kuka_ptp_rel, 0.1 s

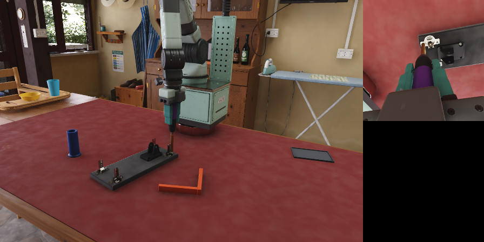R joints -1 31 19 135 -31 18 -34, 323 67 915, 0 0 -100, 99 -16 0, 30. Camera 1125 572 1240, -82 -47 -33, -51 86 2

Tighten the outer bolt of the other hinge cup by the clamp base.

GRIP(0.4)
